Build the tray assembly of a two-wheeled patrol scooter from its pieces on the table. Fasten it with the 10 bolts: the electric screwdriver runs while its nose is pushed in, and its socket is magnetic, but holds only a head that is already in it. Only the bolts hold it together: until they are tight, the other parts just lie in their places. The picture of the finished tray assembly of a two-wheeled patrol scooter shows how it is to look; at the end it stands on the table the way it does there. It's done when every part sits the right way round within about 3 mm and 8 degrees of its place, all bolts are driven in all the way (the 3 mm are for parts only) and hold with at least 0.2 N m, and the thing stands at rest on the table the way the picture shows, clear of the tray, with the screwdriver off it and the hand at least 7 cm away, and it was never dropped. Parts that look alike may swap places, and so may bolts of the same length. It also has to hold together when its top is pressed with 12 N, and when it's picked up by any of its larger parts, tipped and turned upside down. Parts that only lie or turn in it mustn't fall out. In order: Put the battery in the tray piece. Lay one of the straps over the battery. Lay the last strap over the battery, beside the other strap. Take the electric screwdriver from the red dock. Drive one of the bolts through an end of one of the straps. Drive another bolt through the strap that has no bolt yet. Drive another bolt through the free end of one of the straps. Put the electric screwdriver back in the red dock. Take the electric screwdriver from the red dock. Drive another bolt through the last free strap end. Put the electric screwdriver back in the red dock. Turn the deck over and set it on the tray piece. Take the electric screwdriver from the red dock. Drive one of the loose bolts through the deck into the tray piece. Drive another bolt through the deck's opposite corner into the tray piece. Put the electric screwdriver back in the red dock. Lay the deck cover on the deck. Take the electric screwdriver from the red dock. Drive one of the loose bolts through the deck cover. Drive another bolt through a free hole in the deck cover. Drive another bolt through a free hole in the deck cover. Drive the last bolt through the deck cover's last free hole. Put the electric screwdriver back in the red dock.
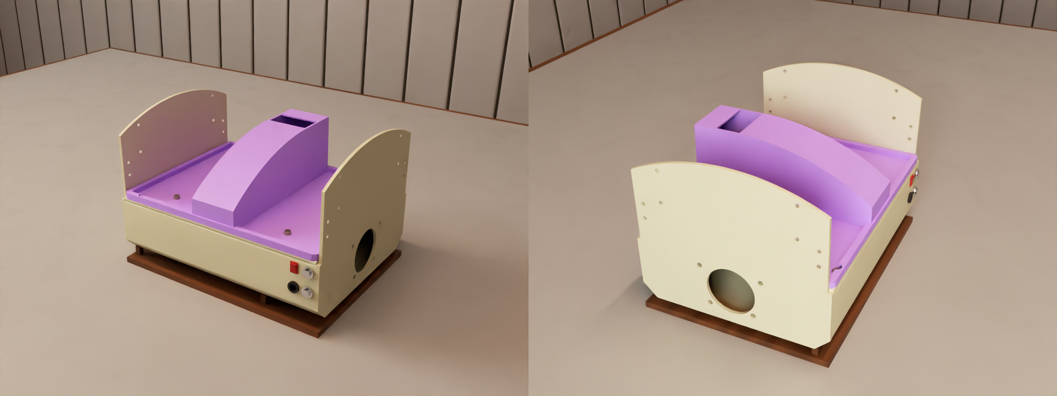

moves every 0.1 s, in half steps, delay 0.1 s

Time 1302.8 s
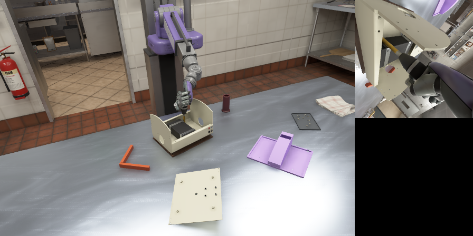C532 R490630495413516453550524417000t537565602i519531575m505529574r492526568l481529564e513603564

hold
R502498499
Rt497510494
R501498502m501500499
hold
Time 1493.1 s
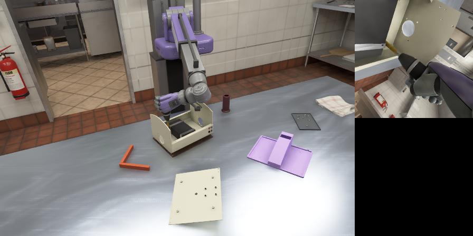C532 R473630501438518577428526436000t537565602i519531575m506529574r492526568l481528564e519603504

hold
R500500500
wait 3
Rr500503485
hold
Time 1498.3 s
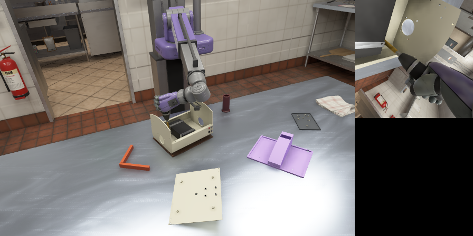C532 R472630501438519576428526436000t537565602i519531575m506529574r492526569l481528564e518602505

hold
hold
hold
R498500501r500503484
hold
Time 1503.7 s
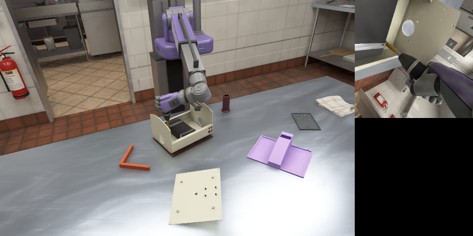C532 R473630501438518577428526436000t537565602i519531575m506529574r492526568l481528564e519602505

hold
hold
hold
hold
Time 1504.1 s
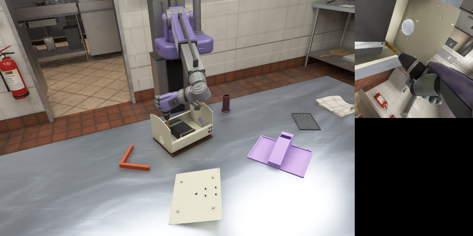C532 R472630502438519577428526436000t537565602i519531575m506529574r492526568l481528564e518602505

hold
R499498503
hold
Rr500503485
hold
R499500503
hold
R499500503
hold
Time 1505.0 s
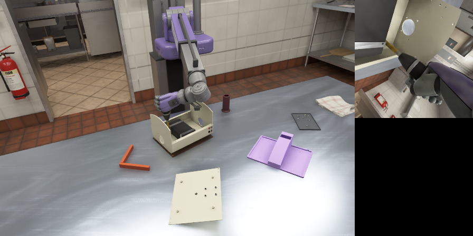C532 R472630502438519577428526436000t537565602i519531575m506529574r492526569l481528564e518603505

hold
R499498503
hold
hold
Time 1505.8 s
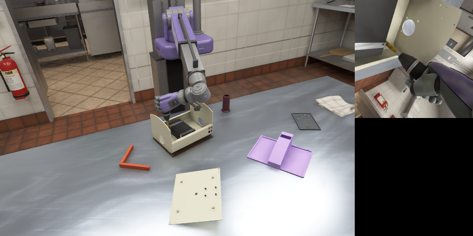C532 R472630502438519577428526436000t537565602i519531575m506529574r492526569l481528564e518603505

Ri500499477r500502484
hold
hold
hold
R499496503
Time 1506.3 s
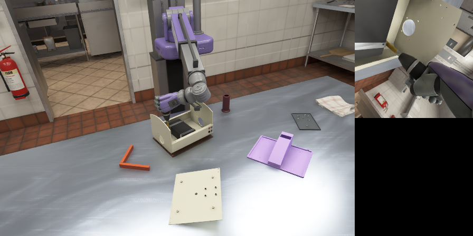C532 R472630502438519577428526436000t537565602i519531575m506529574r492526569l481528564e518603505

R498494501
R497494499r499503484
R497496497
R499496496
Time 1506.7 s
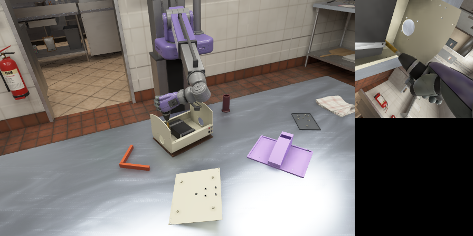C532 R472630501438519577428526436000t537565602i519531575m506529574r492526568l481528564e518602504

hold
hold
hold
hold
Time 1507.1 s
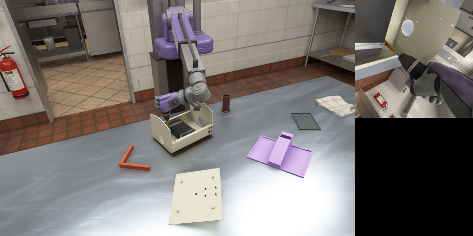C532 R472630501438518577428526436000t537565602i519531575m506529574r491526568l481528564e518602504

hold
hold
hold
hold
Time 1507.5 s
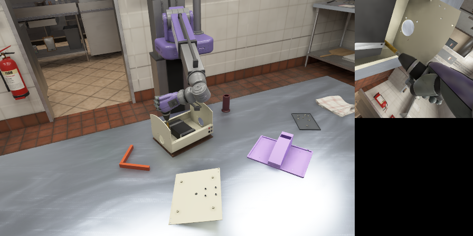C532 R472630501438518577428526436000t537565602i519531575m506529574r491526568l481528564e518602504

R499500503
Ri501499477
R498500501r500503484
R498500501
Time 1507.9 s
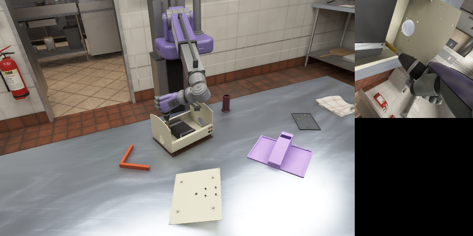C532 R472630501438518577428526436000t537565602i519531575m506529574r491526568l481528564e518603504

R498502501
hold
hold
hold
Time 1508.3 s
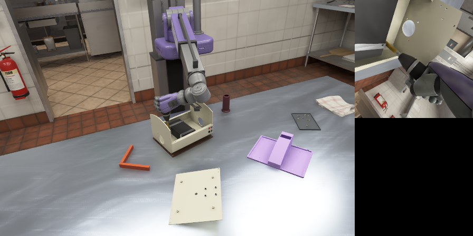C532 R472631501438518576428526436000t537565602i519531575m506529574r492526568l481528564e518603504

hold
hold
hold
hold
Rt498510494
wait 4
R501500502
R501500504t497510493
R501502504
hold
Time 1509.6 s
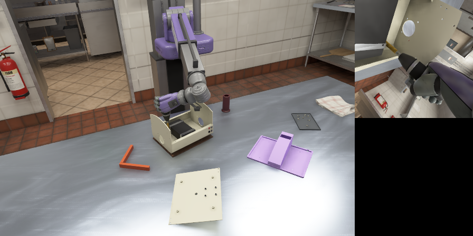C532 R472631501438519576428526436000t537565602i519531575m506529574r492526568l481528564e518603505

hold
R498502501
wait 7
Rt497510494
hold
hold
R499502503
hold
hold
R500502500
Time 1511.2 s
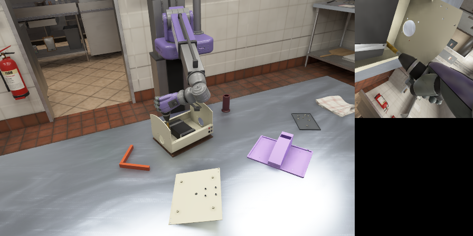C532 R472631501438520576428526435000t537565602i519531575m506529574r492526568l481528564e518603505

Ri500499477
hold
R498504501
Rt496510494
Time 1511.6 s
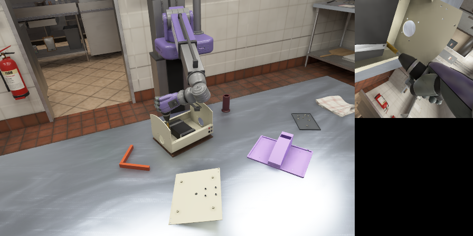C532 R472631501438520576428526435000t537565602i519531575m506529574r492526568l481528564e518603505

R498502501
Rr500502483
R500502500
hold
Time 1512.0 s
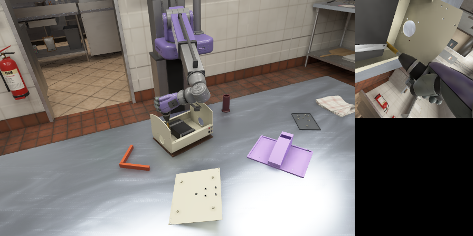C532 R472631501438520576428526435000t536565602i519531575m505529574r492526568l481528564e518603505

hold
hold
Ri501499477
R498504501
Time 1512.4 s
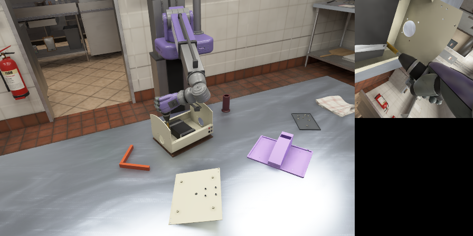C532 R472631501438520576428526435000t536565602i519531575m505529574r492526568l481528564e518603505

Rt498510494r500503484
hold
R500502500
hold
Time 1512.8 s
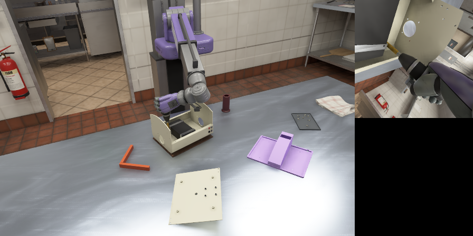C532 R472632501439520576428526435000t537565603i519531575m505529574r492526568l481528564e518603505

hold
Rt497510493
hold
hold
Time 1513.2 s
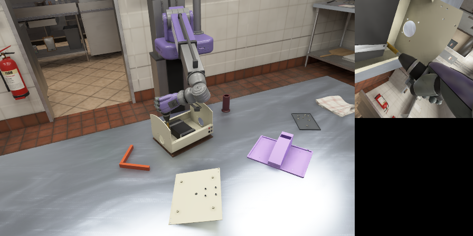C532 R472631501438520576428526435000t536565602i519531575m505529574r492526568l481528564e518603505

hold
hold
R500498500
R502492499
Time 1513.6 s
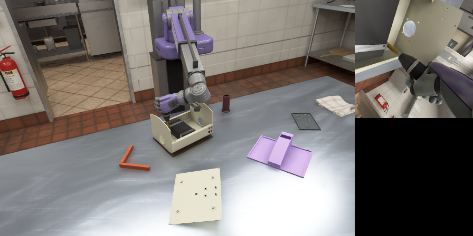C532 R472631501438520576428526435000t536565602i519531575m505529574r492526568l481528564e518603505

R502492499i502499477
hold
hold
hold
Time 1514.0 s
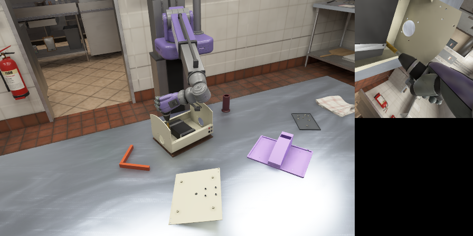C532 R472630501438518577428526436000t537565602i519531575m506529574r492526568l481528564e519603504

Ri501499477
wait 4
Ri500499477
Rt498510494
R498496501
R498494501
R499494498
R501494497
R501496497
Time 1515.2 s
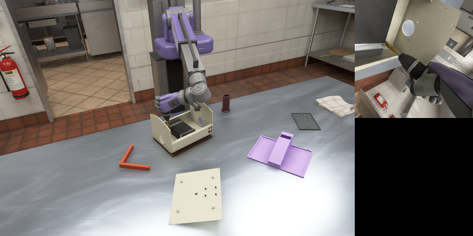C532 R473630501438518577428526436000t537565602i519531575m506529574r492526568l481528564e519603504

hold
Rr500503485
hold
hold
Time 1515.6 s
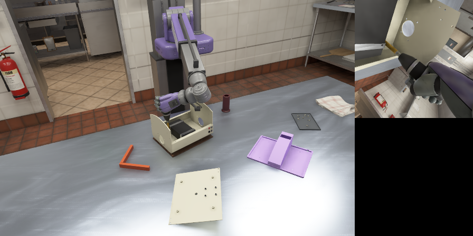C532 R473630501438518577428526436000t537565602i519531575m506529574r492526568l481528564e519603504

Rt497510493
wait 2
R500498500
Rr499503485
R500500500
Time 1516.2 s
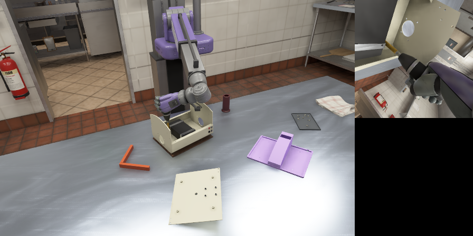C532 R473630501438518577428526436000t537565602i519531575m506529574r492526568l481528564e519603504

R500502500
R500502500
Rt497510494
R498500501
Rr500503485
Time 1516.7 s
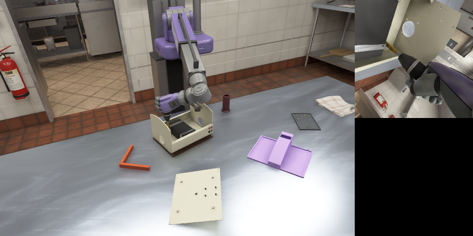C532 R473630501438518577428526436000t537565602i519531575m506529574r491526568l481528564e519603504

Rt496510494
hold
hold
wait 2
Ri501499477
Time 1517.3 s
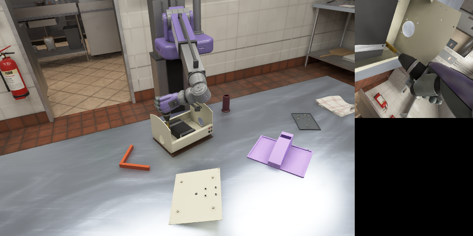C532 R472630501438518576428526436000t536565602i519531575m505529574r492526568l481528564e519603504

hold
hold
hold
Rt498510494
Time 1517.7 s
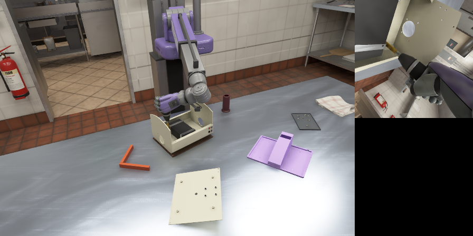C532 R472630501438518577428526436000t536565602i519531575m505529574r492526568l481528564e519603504

R500496500
R500492500
R501490502
R500492506
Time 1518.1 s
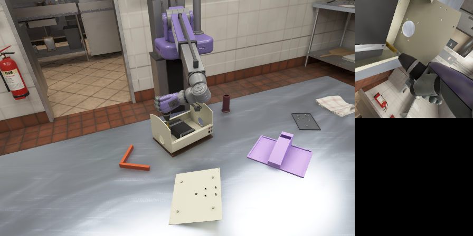C532 R473630501438518577428526436000t537565603i519531575m506529574r492526568l481528564e519603504

hold
R497496505
hold
R499498503t497510493
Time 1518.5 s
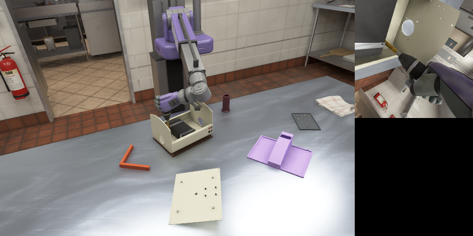C532 R472629501438518577428526436000t537565603i519531575m506529574r492526568l481528564e519602505

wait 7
R499500503
R499502503
hold
R501500502
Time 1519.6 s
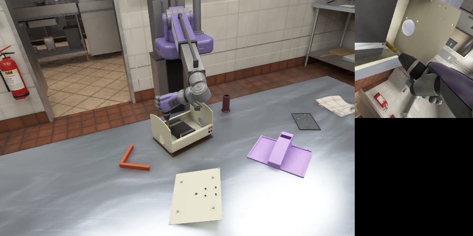C532 R472630501438518577428526436000t537565602i519531575m506529574r492526568l481528564e519603505

hold
hold
R499498503
hold
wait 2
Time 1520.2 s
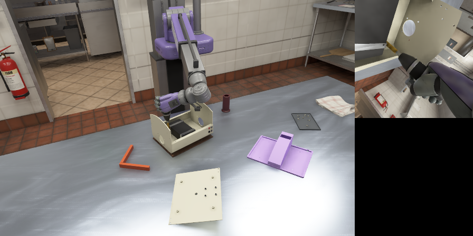C532 R473630501438518577428526436000t537565602i519531575m506529574r492526568l481528564e519603505

hold
hold
Rm501500498
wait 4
R498494501m500500499
R496494499
R494496500m499500499
R494498500
hold
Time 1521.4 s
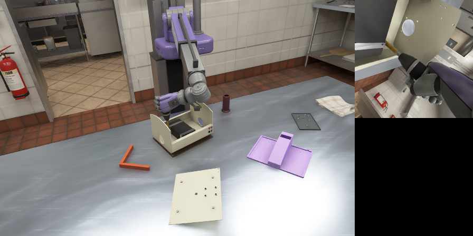C532 R472630501438518577428526436000t537565602i519531575m506529574r492526569l481528564e518603505

R498496501
hold
hold
hold
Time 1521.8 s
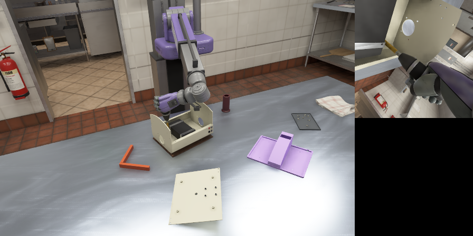C532 R472630501438518576428526436000t537565602i519531575m505529574r492526569l481528564e518603504

hold
hold
hold
hold
R499500503
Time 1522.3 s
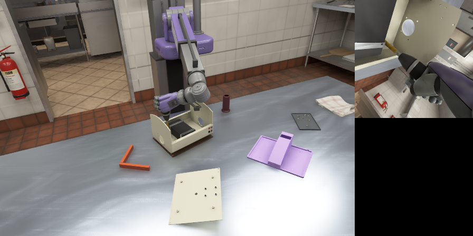C532 R472630501438518576428526436000t537565602i519531575m505529574r492526569l481528564e518603504

hold
R499502503
hold
R498500501m501500498
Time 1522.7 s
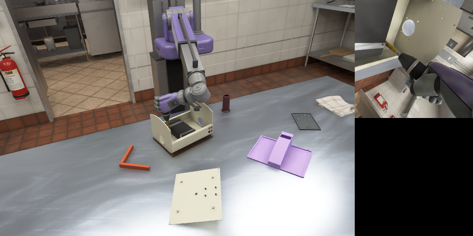C532 R472631501438519576428526436000t537565602i519531575m505529574r492526569l481528564e518603505

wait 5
Rm500499499
hold
Ri500499477
Rm499500498
hold
hold
R498496501
R498492501r500503484
R501490502
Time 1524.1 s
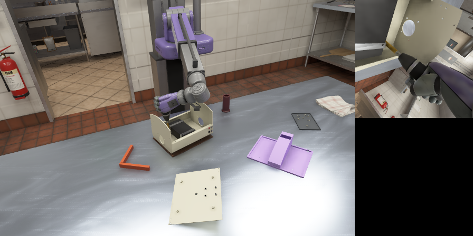C532 R472631501438519576428526436000t537565602i519531575m505529574r492526569l481528564e518603504

R506492500
R508494499
Rm501500499
hold
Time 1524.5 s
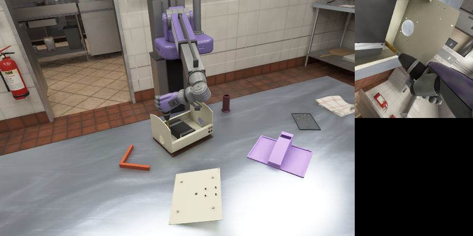C532 R473630501438518577428526436000t537565602i519531575m505529574r492526568l481528564e519602504

hold
hold
Ri501499477
hold
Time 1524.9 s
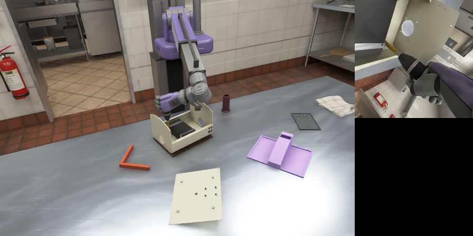C532 R473629501438518577428526436000t537565602i519531575m506529574r492526568l481528564e519602504

hold
hold
hold
R501500502
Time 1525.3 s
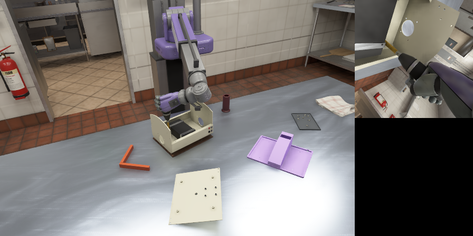C532 R473629501438518577428526436000t537565602i519531575m506529574r492526568l481528564e519602504

R501502502
R500502500m499500499
R500500500
R500500500
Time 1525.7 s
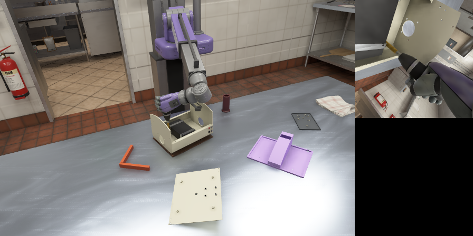C532 R473630501438518577428526436000t537565602i519531575m505529574r492526568l481528564e519603504

hold
hold
hold
hold
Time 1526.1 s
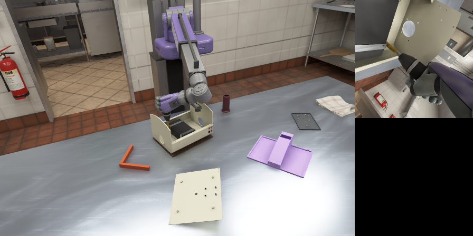C532 R473630501438518577428526436000t537565602i519531575m505529574r492526568l481528564e519603504

Rm501501499
hold
hold
hold
